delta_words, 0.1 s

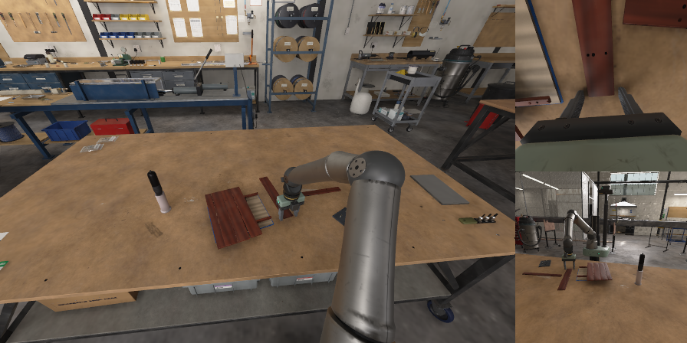R 139 684 587, 0 100 0, 94 0 35, 64. Base. Camera 1456, 0 60 80, 100 0 0

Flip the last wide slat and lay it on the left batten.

R down 2 ccw 1 close 4
